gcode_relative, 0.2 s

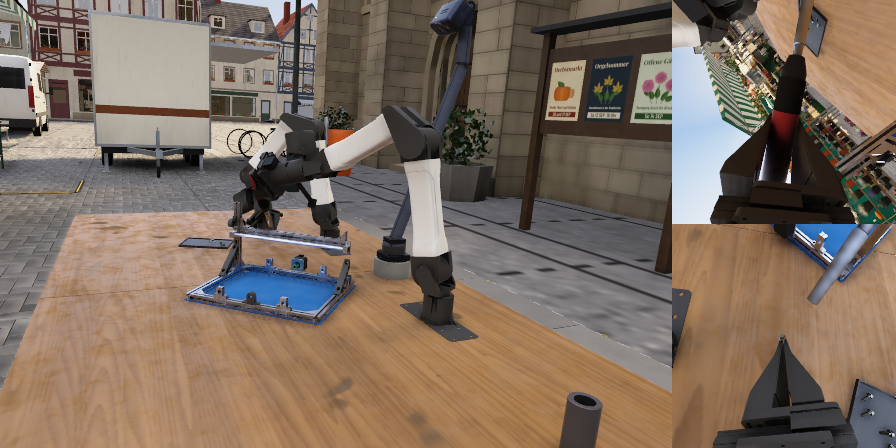R 244 -301 54, 9 71 -70, 95 16 28, 2. L 319 -180 201, 55 -80 -25, 54 56 -63, 31. Camera 655 1112 408, -39 -90 -21, -92 39 5

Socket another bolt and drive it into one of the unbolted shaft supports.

T1 G91 G1 X0.3 Y4.6 Z1.8 A1.9 B4.0 C-6.0 S0.0
T2 G91 G1 X0.0 Y0.0 Z0.0 A0.0 B0.0 C0.0 S21.0
